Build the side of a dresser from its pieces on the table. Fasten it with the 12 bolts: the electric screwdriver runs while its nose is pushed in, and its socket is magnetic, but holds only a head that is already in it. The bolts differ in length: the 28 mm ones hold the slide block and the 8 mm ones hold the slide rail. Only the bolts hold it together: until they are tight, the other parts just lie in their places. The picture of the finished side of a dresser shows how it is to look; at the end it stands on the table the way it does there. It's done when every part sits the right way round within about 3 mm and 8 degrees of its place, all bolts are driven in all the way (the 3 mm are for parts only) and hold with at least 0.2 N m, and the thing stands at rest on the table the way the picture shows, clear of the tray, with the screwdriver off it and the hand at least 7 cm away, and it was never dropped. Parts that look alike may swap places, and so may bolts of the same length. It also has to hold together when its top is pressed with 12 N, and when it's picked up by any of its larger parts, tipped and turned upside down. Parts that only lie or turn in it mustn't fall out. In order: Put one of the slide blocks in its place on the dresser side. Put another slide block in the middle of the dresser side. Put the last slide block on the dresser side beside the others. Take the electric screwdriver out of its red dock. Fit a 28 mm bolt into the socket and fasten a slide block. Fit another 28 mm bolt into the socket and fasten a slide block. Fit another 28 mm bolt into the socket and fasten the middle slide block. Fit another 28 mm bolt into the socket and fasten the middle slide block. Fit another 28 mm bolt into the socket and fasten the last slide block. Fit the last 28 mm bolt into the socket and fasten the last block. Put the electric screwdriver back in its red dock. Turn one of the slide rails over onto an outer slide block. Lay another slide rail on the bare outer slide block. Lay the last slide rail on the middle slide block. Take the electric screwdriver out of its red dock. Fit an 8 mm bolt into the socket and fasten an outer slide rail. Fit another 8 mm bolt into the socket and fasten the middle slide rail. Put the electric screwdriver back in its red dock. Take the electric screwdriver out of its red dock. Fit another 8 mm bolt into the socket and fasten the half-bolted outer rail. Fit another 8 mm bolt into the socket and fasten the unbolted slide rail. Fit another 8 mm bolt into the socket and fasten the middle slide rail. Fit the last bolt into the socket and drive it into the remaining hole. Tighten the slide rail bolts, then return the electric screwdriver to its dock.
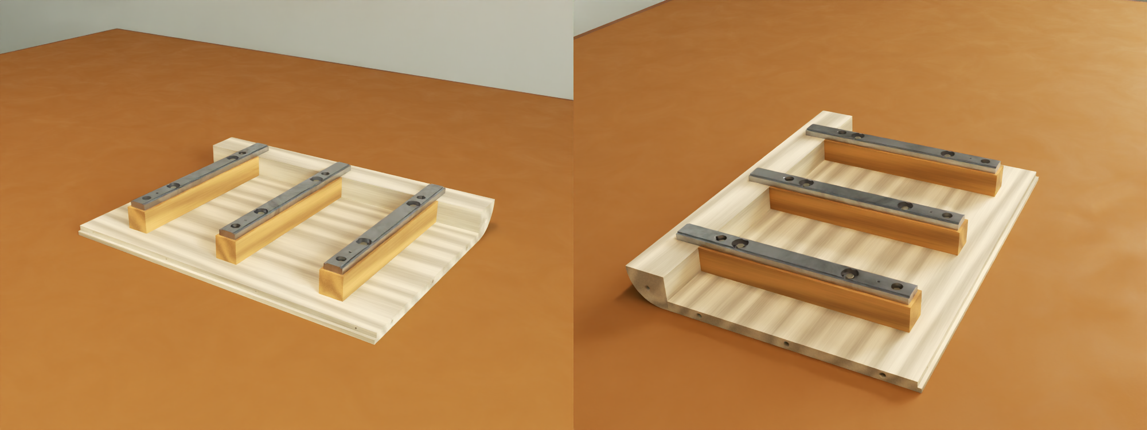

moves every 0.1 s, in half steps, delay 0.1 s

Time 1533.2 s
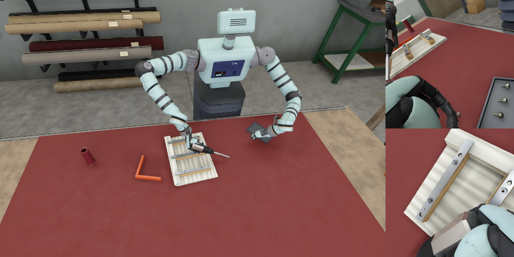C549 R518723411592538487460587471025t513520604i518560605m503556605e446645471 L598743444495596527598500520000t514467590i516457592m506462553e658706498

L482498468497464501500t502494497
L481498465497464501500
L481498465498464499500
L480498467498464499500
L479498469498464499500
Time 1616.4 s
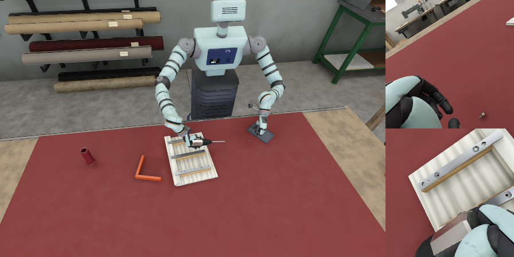C549 R516722421588538528476587458025t511520604i519559605m504555604e462681492 L597734447473596495480500598002t514471591i515450592m506464562e646712532

hold
hold
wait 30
L499498502
L496504500500502500500
L491512496498504499500
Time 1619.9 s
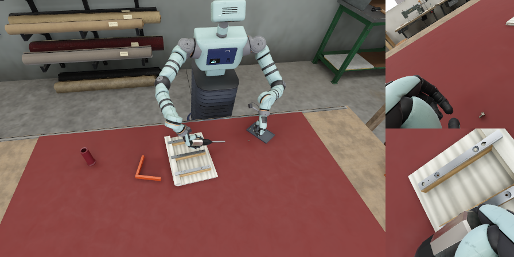C549 R516722421588538528475587458025t511520604i518559605m504555604e462681492 L597734447473596495480500598002t514471591i515450592m506464562e646712532

L484524493498504499500
L477532492500506500500
L475534491500506500500
L477530492499504502500
L485524495497504501500
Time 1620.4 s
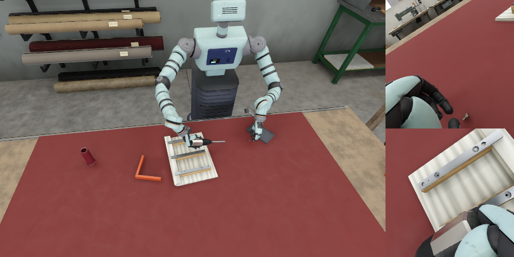C549 R516722421588538528475587458025t511520604i518559605m504555604e462681492 L591743444473596496485500599002t514471591i515450592m506464562e641714531

L490518498
Rm501493498 L497514501500500500500
L501510503
L501506503
Rt504521493 L501502503
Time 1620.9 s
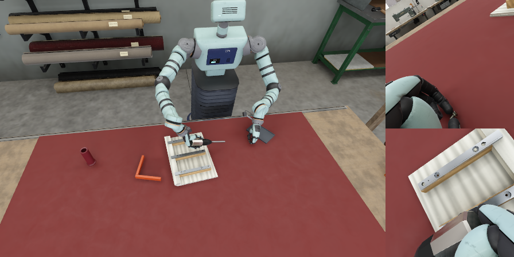C549 R516722421588538528475587458025t511520604i518559605m504555605e462681492 L589748443473596496486500599002t514471590i515450592m506464562e639716531

hold
hold
Lt500497500i500504500
Li500505500
Rt502521494 Li501505500
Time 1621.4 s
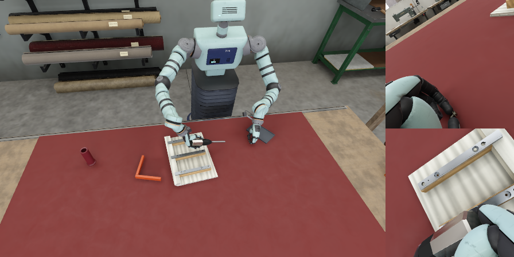C549 R516722421588538528475587458025t512520604i518559605m504555605e462681492 L589748443473596496486500599000t515470590i515452592m506464562e639716531

Lt500497500i501505500
hold
Lt500501500i499500500
Lt500499499i500502499
L501496503t500497499i500504498m500500497
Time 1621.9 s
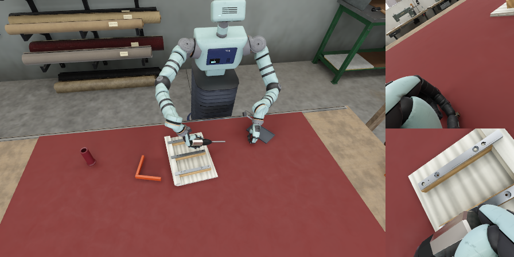C549 R516722421588538528475587458025t512520604i518559605m504555605e462681492 L589748443473596496486500599000t515468590i516456591m506464562e639716531

L501492503t501496499i501504498
L501488503t501495498i501505497
L501484503t501494497m500500497
L503482503
L504484502m500500497
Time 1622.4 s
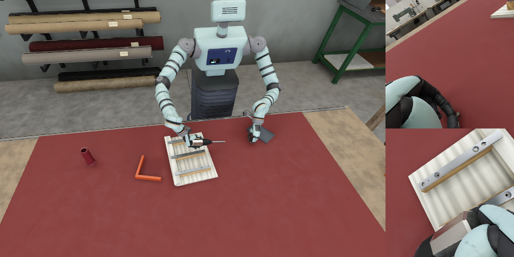C549 R516722421588538528475587458025t512520604i518559605m504555605e462681492 L590746443473596496486500599000t515468590i516457591m506463558e639716531

Ri498483494 L502486501m500500497
L501490503
Lm500500498
Ri499483495 Lm500499498
hold
hold
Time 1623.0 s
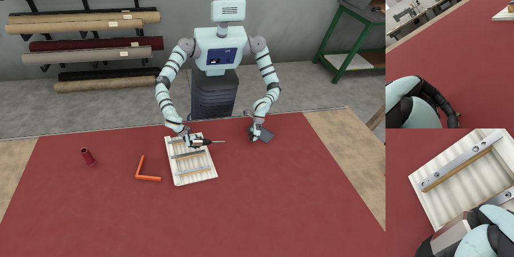C549 R516722421588538528475587458025t512520604i517560605m504555605e462681492 L590744443473596496486500599000t515468590i516457591m506463554e640715530

Rm500493497
Rt502521493
hold
hold
Rt501521494
hold
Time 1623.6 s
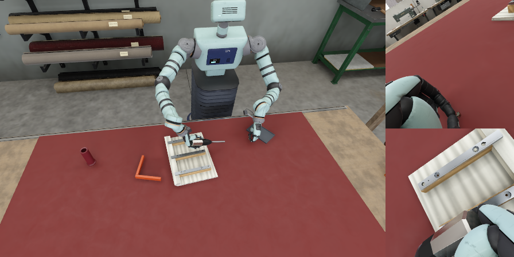C549 R516722421588538528475587458025t512520604i517560605m503555605e462681492 L590744443473596496486500599000t515468590i516457591m506462553e640715530

hold
hold
hold
Ri500483495 L496496500
L485494500500496500500
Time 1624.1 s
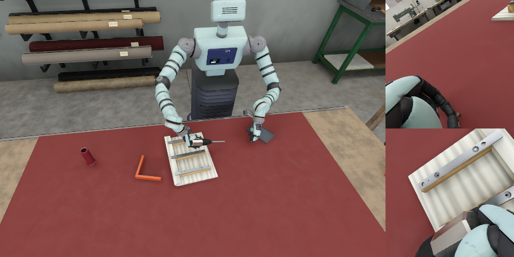C549 R516722421588538528475587458025t511520604i517560605m503555605e462681492 L590744443473596496486500599000t515468590i516457591m506462553e640715530

R505496504 L466494498500488500500
R512500508 L443494494500480500500
R521504512497500501500e505500498 L431496493500478500500t500494497
R530508516 L433500494498478499500
R537510519 L447506496498482499500e447500481
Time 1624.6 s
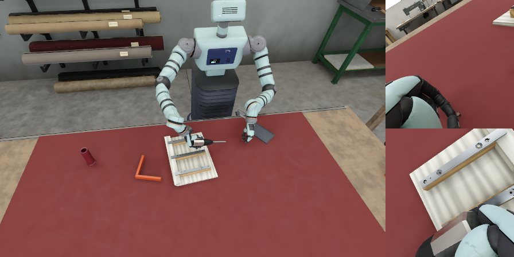C549 R518724422588539527475587457025t511520604i518560605m503556605e462681492 L579744441474596493474500596000t515468590i516457591m506462553e629716526

R542512519 L470510499500488500500
R541512516 L488512501
R533512515 L498512505
R525510513 L500508504
R517508510 L501502503
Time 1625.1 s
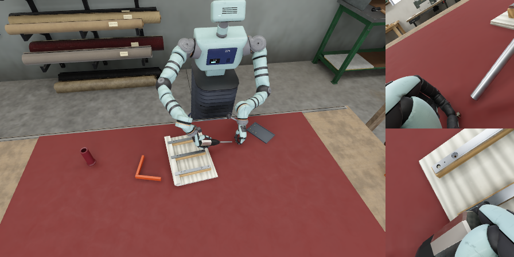C549 R528728425588539527475587457025t511520604i518560605m503556605e463683492 L571747440475596491464500593000t515468590i516457591m506462553e621717525

R512504508 Lt501494497
R506502505 L501500503
R505500504
L501498503
R500496504
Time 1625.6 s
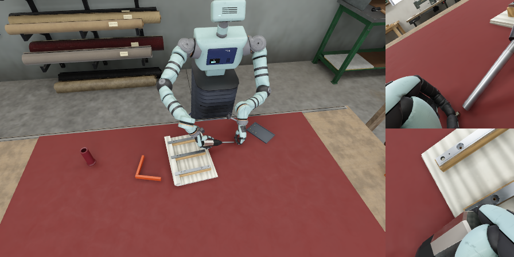C549 R531731426588539527475587457025t511520604i518560605m503556605e464685492 L571748440475596490464500593000t515467590i516457591m506462553e621717525

hold
R501496503499500502500
hold
R501494503
hold
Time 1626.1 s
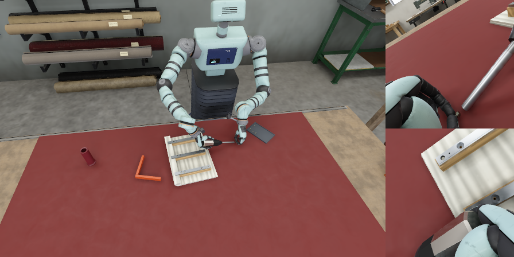C549 R531731427588539527475587457025t510520604i518560605m503556605e464685492 L571748440475596490464500593000t515467590i516457591m506462553e621718525

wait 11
Rt503520493
R503496503
R505496502
R507494503
R506494505
R506494505
R506496505
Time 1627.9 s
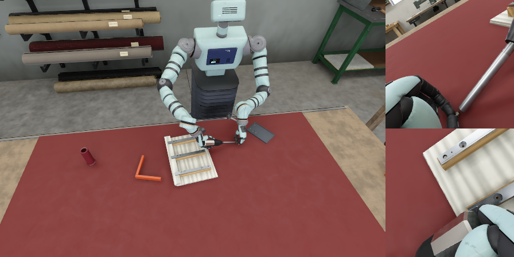C549 R532731427588540527475586457025t511520604i518560605m503555604e465685492 L571748440475596490465500593000t515467590i516457591m506462553e621718525

R508496506
R508494506
R508494506
Rt504520494
R509496504
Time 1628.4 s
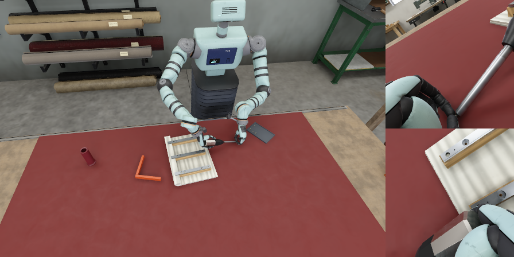C549 R534731427588540527474586457025t511520604i518560605m503555604e465685492 L571748440475596490464500593000t515467590i516456591m506462553e621718525

R510496507
R512496508
R510496507
R510496507t502520494
R510496507
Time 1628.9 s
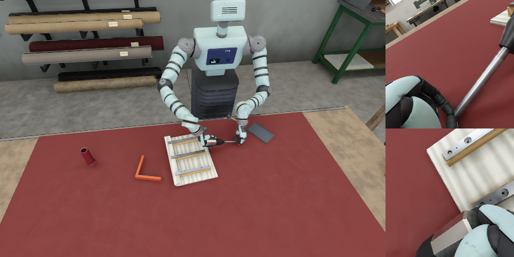C549 R535731428588540527474586457025t512520604i518560605m503555604e465685492 L571748440475596490464500593000t514467589i516456591m506462553e621718525

R511498505 Lt502495498i501505498
Lt503496498i501504498
Lm500500501
Lt502496498
hold
Lt502495498
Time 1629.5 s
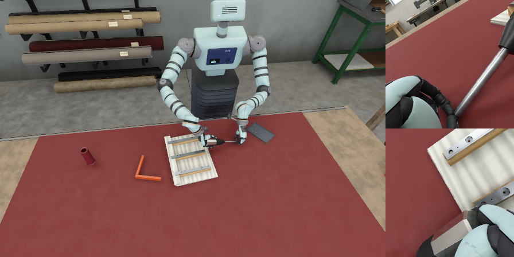C549 R535731428588540527474586457025t511520604i518560605m503555604e465685492 L571748440475596490464500593000t514467589i516457591m506462554e621718525

Li500505498
Lt502494497m500500499
Li501505497
hold
hold
R508496506 Lt502496498i501504498
